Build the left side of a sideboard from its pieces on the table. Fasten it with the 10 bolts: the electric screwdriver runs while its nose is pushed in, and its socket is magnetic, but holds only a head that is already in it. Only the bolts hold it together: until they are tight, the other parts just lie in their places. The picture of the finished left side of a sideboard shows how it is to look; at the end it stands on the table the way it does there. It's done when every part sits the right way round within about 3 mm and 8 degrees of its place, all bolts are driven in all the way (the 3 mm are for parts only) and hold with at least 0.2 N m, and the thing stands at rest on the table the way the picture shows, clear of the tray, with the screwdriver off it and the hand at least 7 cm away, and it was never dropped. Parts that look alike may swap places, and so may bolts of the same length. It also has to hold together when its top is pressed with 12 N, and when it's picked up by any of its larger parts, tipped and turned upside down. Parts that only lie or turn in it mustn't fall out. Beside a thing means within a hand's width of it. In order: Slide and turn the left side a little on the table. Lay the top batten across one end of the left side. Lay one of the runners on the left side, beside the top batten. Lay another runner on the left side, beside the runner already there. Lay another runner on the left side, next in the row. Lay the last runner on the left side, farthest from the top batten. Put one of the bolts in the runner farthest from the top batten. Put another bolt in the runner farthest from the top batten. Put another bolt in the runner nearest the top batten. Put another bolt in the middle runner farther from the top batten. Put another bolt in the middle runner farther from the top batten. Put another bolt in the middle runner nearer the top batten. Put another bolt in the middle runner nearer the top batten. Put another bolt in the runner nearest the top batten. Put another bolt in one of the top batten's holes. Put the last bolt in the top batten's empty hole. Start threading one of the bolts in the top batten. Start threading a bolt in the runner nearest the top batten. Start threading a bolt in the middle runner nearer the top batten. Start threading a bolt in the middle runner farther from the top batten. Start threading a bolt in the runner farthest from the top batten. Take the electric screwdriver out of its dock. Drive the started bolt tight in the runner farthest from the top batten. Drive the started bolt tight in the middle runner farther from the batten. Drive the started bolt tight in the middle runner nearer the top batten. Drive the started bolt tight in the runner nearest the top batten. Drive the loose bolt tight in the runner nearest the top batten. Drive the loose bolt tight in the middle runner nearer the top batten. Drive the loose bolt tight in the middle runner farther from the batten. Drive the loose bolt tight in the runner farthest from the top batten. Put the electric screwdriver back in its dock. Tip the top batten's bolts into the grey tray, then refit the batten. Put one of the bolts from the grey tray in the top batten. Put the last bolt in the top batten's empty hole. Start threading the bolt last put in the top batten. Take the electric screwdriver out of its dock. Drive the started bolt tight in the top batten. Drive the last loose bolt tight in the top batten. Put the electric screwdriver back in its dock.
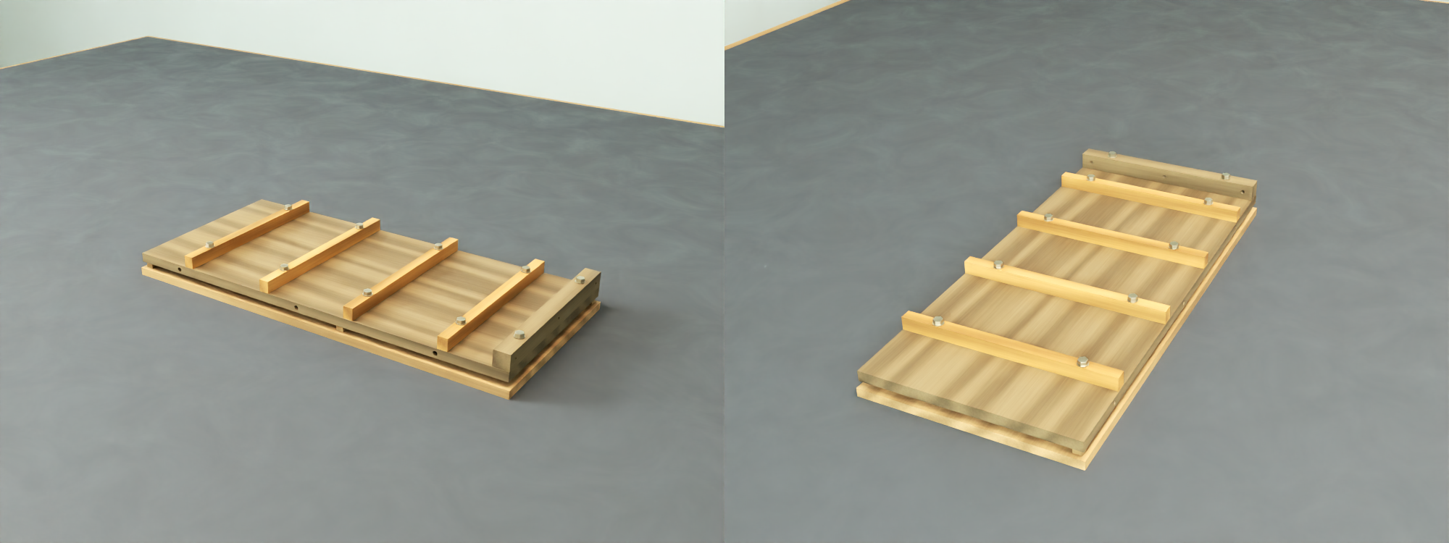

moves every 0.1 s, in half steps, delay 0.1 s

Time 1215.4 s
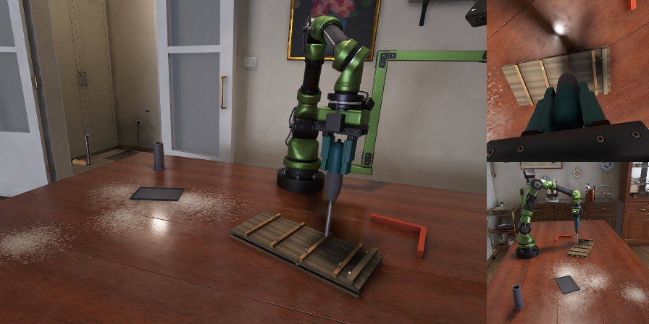C516 R550550400498600498576500435034e551468475

hold
hold
hold
hold
